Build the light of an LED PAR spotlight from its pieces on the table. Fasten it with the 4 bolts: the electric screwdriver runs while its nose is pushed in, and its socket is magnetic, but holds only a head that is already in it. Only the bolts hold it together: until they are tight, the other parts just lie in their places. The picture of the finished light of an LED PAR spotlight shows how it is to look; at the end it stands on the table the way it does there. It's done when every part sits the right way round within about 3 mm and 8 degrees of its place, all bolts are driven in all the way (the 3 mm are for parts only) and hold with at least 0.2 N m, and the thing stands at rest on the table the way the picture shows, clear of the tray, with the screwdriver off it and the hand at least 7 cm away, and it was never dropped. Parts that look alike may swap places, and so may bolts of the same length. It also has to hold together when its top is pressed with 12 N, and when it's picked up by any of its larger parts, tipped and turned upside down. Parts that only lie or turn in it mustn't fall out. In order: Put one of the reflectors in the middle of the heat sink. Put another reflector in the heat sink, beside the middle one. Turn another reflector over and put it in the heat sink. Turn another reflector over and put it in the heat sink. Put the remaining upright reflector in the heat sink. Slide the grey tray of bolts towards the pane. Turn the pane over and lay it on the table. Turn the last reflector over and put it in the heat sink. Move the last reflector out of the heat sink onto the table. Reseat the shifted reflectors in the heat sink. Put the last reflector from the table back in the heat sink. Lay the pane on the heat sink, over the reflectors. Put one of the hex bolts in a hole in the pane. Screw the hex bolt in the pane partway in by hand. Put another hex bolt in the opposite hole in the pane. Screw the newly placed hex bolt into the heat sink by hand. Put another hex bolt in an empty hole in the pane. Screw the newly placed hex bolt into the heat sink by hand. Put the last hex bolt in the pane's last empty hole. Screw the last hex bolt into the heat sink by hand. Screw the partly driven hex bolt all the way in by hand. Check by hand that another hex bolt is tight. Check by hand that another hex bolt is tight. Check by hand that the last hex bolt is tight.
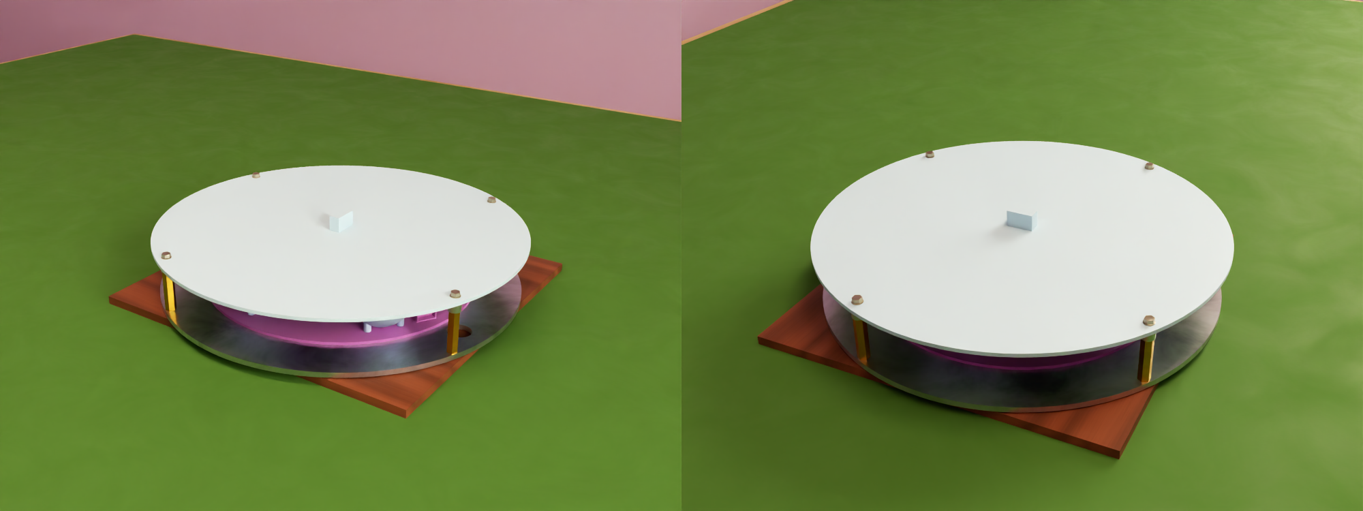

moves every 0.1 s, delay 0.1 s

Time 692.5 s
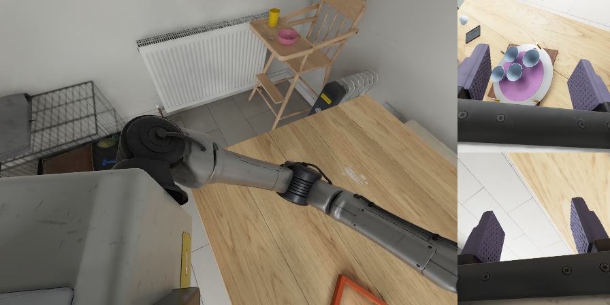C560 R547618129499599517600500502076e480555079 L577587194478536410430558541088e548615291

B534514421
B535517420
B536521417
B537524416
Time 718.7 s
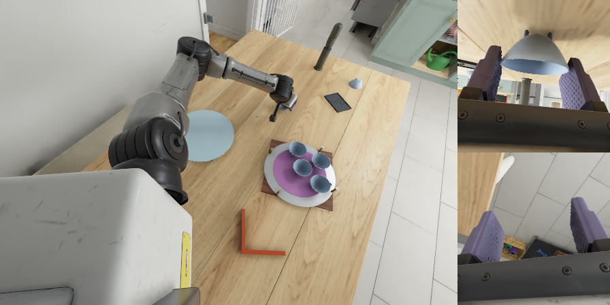C560 R547619129499599516600500502076e480556079 L567649400539582541427500568075e473583382

hold
L500496500499499500506
L500487501498498500500
L499480503494495500500
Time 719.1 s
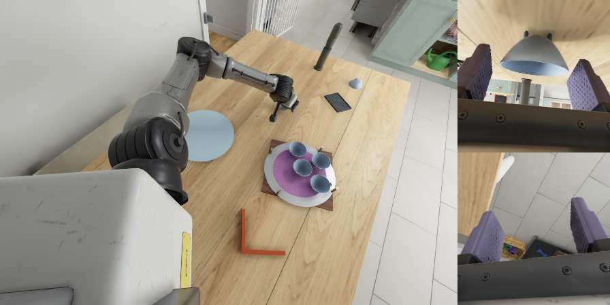C560 R547619129499599516600500502076e480556080 L567648400538583541426501567088e472582382

L497481507488488500500
L495488509482482500500
L494496509480479500500
L494501509480479500500
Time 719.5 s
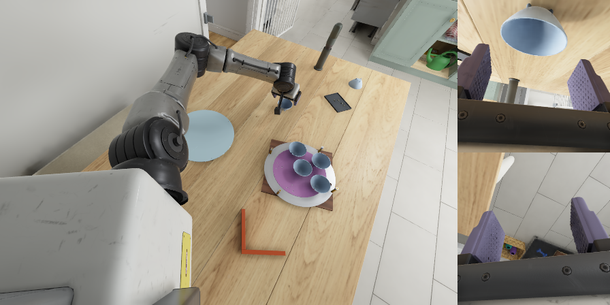C560 R547619129499599516600500502076e480556079 L566642403531590531415512551088e473581382

L494503510480478501500
L494503511480477502500
L494502510481477503500
L494502510482477505500
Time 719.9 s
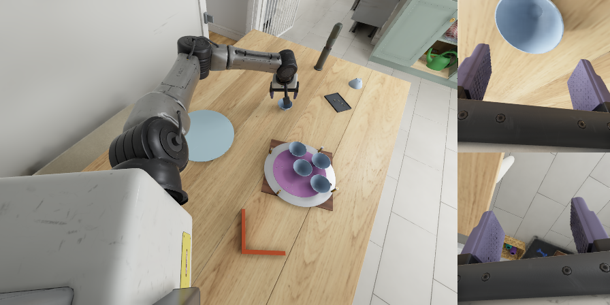C560 R547619129499599516600500502076e480556079 L564643407523597512403521516088e476584381

L493503510482477506500
L494503509482477506500
L494503508483478506500
L495503507485480506500
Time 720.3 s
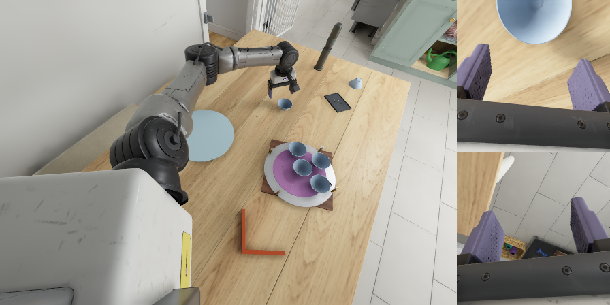C560 R547619129499599516600500502076e480556079 L561644411514599493403512479088e482589379

L496502506488484505500
L498501504492489504500
hold
hold
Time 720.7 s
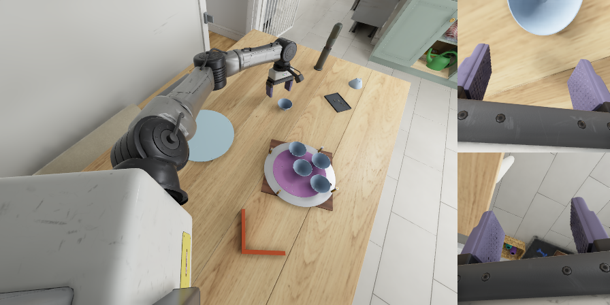C560 R547619129499599516600500502076e480556079 L560644413510597480409501459088e488591378

hold
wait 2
L500500500500499500500
hold
L500500500500500500500
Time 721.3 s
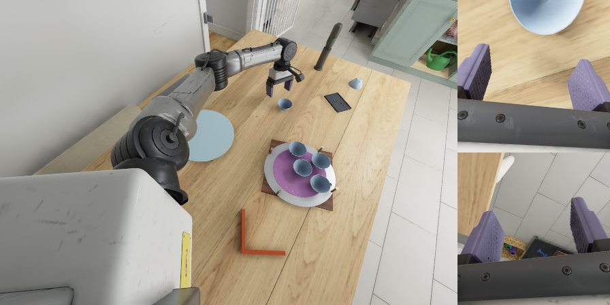C560 R547619129499599516600500502076e480556079 L560644413510597480409501458088e487591378

hold
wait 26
L501500496500503500500
L503500491501509500500
L507500483501516501500
